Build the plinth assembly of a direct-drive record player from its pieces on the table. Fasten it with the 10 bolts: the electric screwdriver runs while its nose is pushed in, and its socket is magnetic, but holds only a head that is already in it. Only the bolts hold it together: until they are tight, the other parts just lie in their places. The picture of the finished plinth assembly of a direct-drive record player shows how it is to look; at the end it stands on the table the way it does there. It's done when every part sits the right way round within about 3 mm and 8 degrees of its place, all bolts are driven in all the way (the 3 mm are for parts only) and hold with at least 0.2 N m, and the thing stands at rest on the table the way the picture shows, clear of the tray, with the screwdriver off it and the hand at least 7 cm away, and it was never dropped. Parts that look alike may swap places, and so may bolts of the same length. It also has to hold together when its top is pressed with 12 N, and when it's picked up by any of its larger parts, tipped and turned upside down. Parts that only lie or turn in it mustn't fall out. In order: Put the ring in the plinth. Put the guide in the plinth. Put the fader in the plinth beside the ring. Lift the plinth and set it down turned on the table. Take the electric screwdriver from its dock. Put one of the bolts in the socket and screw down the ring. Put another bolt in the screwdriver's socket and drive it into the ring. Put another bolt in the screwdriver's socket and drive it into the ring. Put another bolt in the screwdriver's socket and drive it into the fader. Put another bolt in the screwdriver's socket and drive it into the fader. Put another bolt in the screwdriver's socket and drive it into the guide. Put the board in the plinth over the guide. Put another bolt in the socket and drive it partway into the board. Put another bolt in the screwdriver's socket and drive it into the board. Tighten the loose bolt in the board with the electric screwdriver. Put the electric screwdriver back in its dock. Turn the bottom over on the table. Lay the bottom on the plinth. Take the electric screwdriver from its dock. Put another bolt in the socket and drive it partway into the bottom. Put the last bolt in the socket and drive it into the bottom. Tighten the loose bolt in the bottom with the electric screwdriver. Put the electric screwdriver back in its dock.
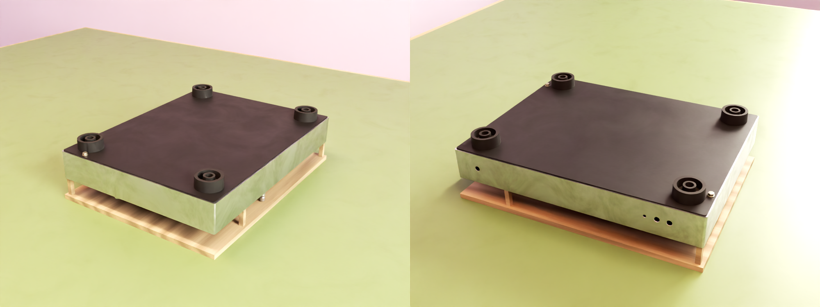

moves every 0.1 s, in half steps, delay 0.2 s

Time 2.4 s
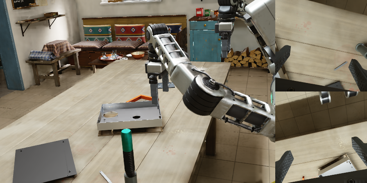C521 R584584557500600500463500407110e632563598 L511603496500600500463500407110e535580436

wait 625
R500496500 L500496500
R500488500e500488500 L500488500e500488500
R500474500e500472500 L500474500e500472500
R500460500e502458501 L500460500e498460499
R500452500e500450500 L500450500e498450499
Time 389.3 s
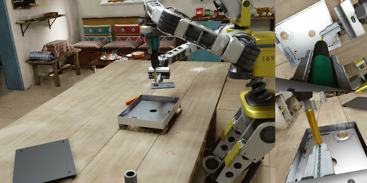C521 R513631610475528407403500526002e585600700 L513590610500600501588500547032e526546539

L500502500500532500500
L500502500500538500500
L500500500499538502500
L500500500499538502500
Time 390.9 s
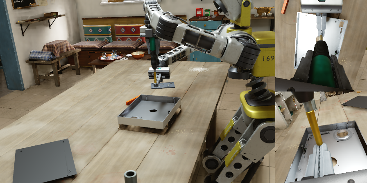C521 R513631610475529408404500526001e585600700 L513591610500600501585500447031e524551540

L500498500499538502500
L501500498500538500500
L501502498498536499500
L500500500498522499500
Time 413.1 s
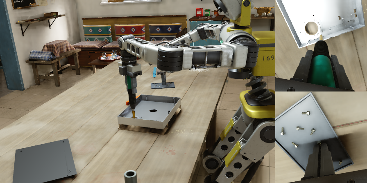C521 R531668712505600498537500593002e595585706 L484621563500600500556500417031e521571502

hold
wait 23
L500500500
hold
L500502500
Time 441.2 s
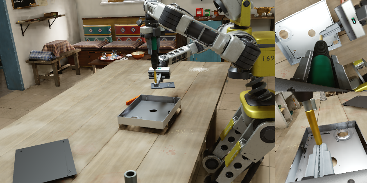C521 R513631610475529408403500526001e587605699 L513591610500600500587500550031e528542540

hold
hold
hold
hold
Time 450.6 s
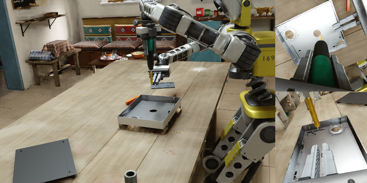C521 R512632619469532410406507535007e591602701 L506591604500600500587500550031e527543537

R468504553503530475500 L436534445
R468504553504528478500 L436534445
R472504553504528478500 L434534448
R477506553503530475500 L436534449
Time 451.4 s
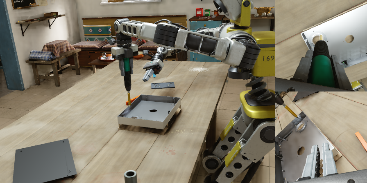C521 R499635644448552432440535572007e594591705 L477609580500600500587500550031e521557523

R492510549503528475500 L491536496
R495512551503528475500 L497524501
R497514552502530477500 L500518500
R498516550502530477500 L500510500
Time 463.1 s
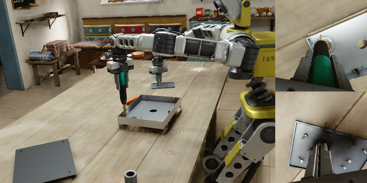C521 R523668712502600495589500545002e588585705 L473621578500600500587500550031e519562522

hold
hold
hold
hold
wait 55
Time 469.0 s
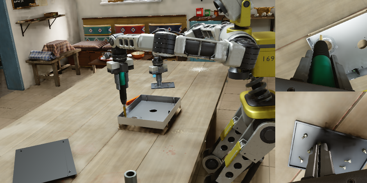C521 R523668712502600495589500545002e588585705 L473621578500600500587500550031e519562522

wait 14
L500500500
L500502500
hold
hold
hold
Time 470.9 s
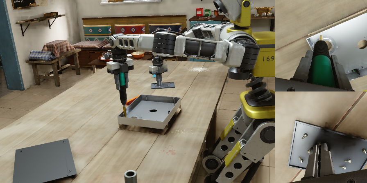C521 R523668712502600495589500545002e588585705 L473622578500600500587500550031e519563522

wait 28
R502500501
R500488500500498500500 L500502500
R497470496499498502500 L500504500
R484464483498490508500 L500508500
R469470467498478517500 L503510499
R461474457498472523500
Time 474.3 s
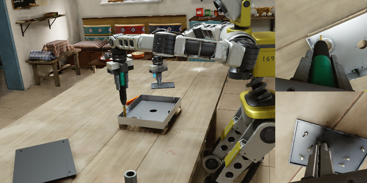C521 R523663712501600495589502546002e590583705 L473622578500600500587500550031e519563523

R459472451497472525500 L501508498
R459474451497472525500
R458476453498472523500 L500508500
R460478454498472523500 L500508500
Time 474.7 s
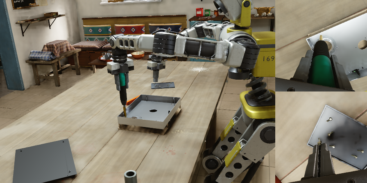C521 R515657702485599492576516563002e592582706 L473622578500600500587500550031e519563522

R463478451495472524500
R467478449495472524500 L500508500
R469478449497472525500
R473480449497472525500e502496501 L500510500
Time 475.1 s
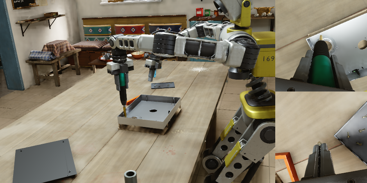C521 R506652692470594485556530577002e593583706 L473622578500600500587500550031e519563523

R478482449498472523500
R480482448498470523500
R482482449497470525500
R484482450497472525500
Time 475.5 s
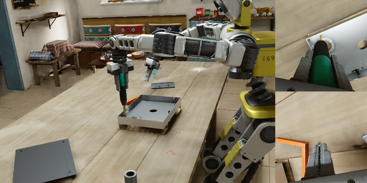C521 R501648680458587476532539586002e593582706 L473622578500600500587500550031e519563523

R485480448498472523500 L502510501
R488482446496472522500
R490484446495472524500
R492484447497472525500
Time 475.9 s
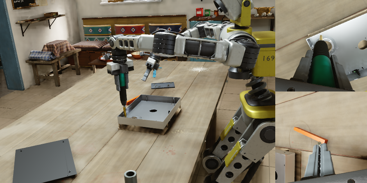C521 R497644669449578464505544590002e593584706 L473623578500600500587500550031e519563523

R495484446498472523500 L500510500
R497484447498470523500
R498484448497470525500
R503484448497472525500
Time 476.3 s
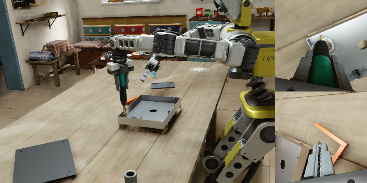C521 R496640658445568451478545587002e593586706 L473623578500600500587500550031e519563523

R505484449498472523500
R508486446498472523500
R511488445497470525500
R513490446497470525500
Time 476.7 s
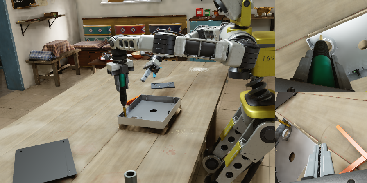C521 R497637646446557438452540578002e592590705 L473623578500600500587500550031e519563523

R514492447498472523500
R520492445498472523500
R524492445497470525500
R527492444497470525500
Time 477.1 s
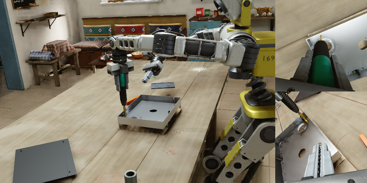C521 R500634634451546426430530565002e591595704 L473623578500600500587500550031e519563523

R528494442498472523500e491520491
R529494445498472523500
R530492448496472522500
R530492452496472522500
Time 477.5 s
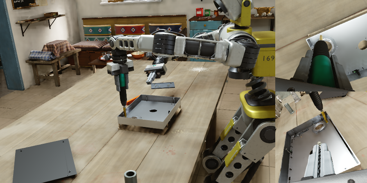C521 R505633624459537417415518550002e590599702 L473623578500600500587500550031e519563523

R529496454499474521500
R521498466499482515500
R511498481498490508500
R503498493
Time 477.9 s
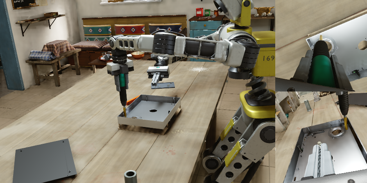C521 R512632613472530409405504531002e588604700 L473623578500600500586500551031e519563523

R501500498499498502500
hold
hold
hold
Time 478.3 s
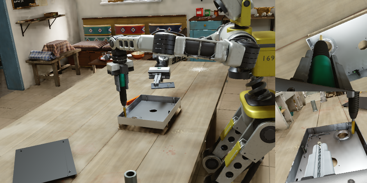C521 R513631610475528407403500526002e587606699 L473623578500600500587500550031e519563523

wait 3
L501506498
L501502498500496500500
L500498500500492500500
L500494500
L500486500
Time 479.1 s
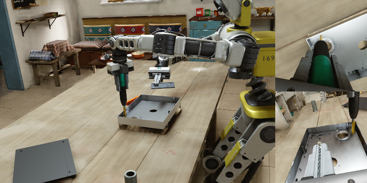C521 R513631610475528407403500526002e587606699 L473622578500600500586500552031e519563522

L500478500
L500476500
L500486500
L500494500
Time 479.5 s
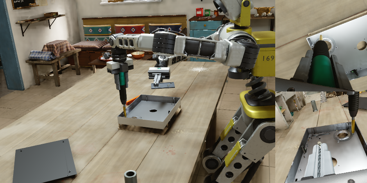C521 R513631610475528407403500526002e587606699 L473620578500600500585500553031e519561523

hold
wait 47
L500494500
L501478498
L504460500
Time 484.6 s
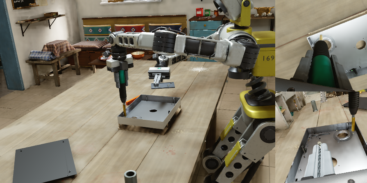C521 R513631610475528407403500526002e587606699 L473619578500600500585500553031e519561523

L515442510
L529430523
R500500500 L544426537
L555430547
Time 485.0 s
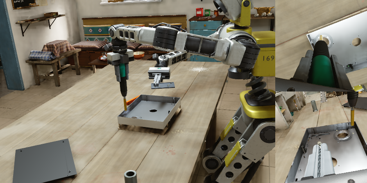C521 R513631610475528407403500526002e587606699 L476608580500600500585500553031e521556523

L562438550
L564444555
L565448558
L569454560
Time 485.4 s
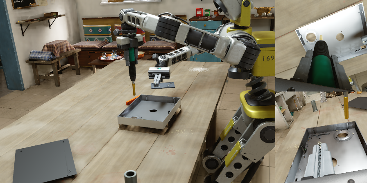C521 R513631610475528407403500526002e587606699 L489594591500600500585500553031e524548528

L572462559
L572470559e521472539
L564480555
L553488546
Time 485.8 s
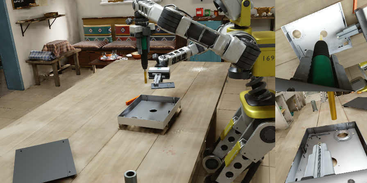C521 R513631610475528407403500526002e587606699 L503587602500600500585500553031e527543534

L533502529
L515512514
L507518503
L503514499
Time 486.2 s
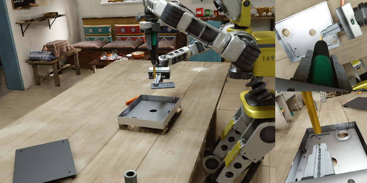C521 R513631610475528407403500526002e587606699 L513586611500600500585500553031e530541541

L501506498
L500502500
hold
hold
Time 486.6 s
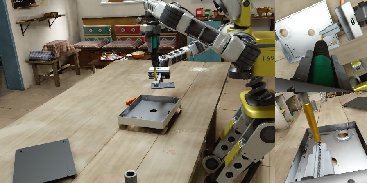C521 R513631610475528407403500526002e587606699 L513589611500600500585500553031e529541541

L500496500
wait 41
L500500500
L499504497
L499506497
L500504500
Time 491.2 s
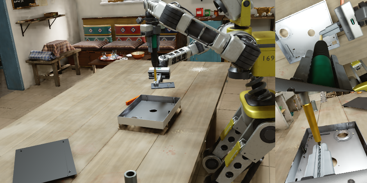C521 R513631610475528407403500526002e587606699 L513589611500600500585500553031e529542541

L500504500
hold
L501502498500506500500
L501502498500520500500
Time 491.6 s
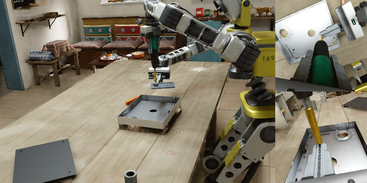C521 R513631610475528407403500526002e587606699 L513590610500600500585500553031e529542540

L501500498500532500500
L501500498500538500500
L501500498498540499500
L500498500498538499500
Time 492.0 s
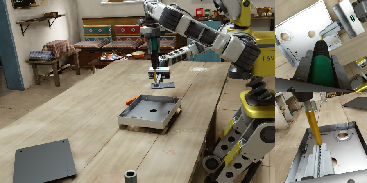C521 R513631610475528407403500526001e587606699 L513591610500600500591500541031e528543540

L500498500498538499500
L500500500500538500500
L500500500500538500500
L500498500500538500500
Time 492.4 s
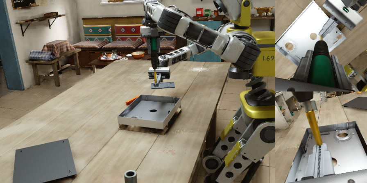C521 R513631610475528407403500526002e587606699 L513591610500600500600500509031e527545540

L500498500500538500500
L500500500500540500500
L500500500500540500500
L500498500499538502500
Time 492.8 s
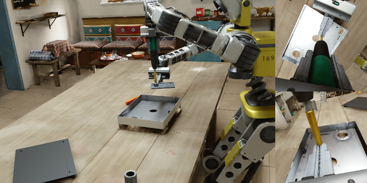C521 R513631610475528407403500526001e587606699 L513591610500600500599500484031e526546540

R500498500500500500500 L503498499499538502500
L501498498500538500500
L500498500500538500500
L500498500500538500500
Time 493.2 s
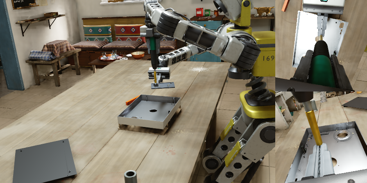C521 R513631610475528407403500526001e587606699 L513591610500600500590500455031e526548540

L500498500500538500500
L500500500500538500500
L500500500500534500500e502498501
L502500501500520500500
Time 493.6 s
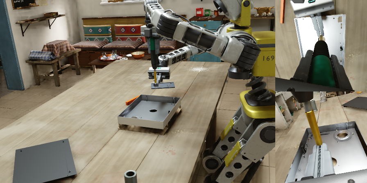C521 R513631610475528407403500526001e587606699 L513591610500600500573500432031e525549540

hold
hold
hold
hold
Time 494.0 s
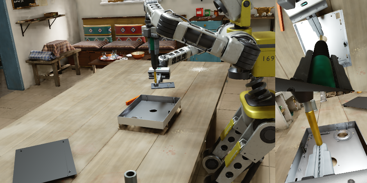C521 R513631610475528407403500526001e587606699 L513591610500600500561500421031e525549540

hold
hold
hold
hold
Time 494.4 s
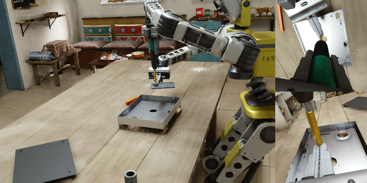C521 R513631610475528407403500526001e587606699 L513591610500600500561500421031e525549540

hold
hold
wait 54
R501500498500500500514
R501500498500500500507
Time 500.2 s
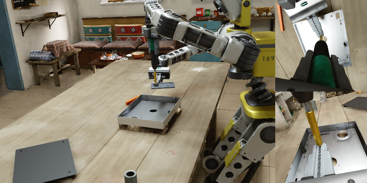C521 R513631610475528407403500526002e587606699 L513591610500600500561500421031e525549540

hold
L500498500
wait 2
R503500508 L499494497
R508500526 L496484494
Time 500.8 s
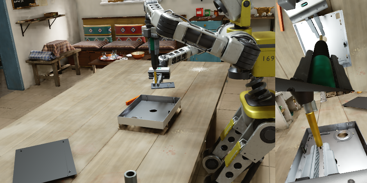C521 R513631610475528407403500526009e587606699 L513591610500600500561500421031e525549540

R511508547506502496500 L485488480
R510518567518506491500 L473510460
R507526579527508486500 L461534443
R506530585530510483500 L456542434
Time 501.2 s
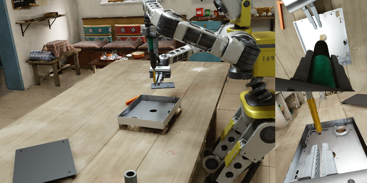C521 R515633620474534410404501528007e592602702 L510591606500600500561500421031e524549536

R504530588530512483500 L456544434
R504530593533510483500e516460512 L455544436
R504530593533510483500 L457546437
R501530594533512483500 L457544437
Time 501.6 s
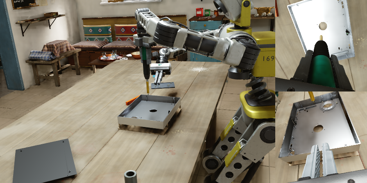C521 R516639636473554420407506535007e596596705 L501600594500600500561500421031e522554526

R502530592533510483500 L463544447
R503526595533510483500 L475550464
R504526593533510483500 L485550480
R505528591533510483500 L495540493
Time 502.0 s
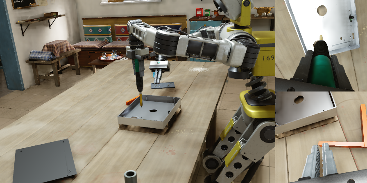C521 R517646659477577441411508545007e599590707 L492612581500600500561500421031e520562514

R505528591533510483500 L500526500
R506528594535512483500 L501516503
R505526596535512483500 L499508502
R508526595533510483500 L500502500
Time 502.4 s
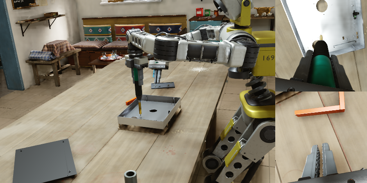C521 R518651677483590460416508553007e598589707 L491618580500600500561500421031e519565513

R508524595533510483500
R508522595533512483500
R507520592532510484500
R505518582529508485500e472498493
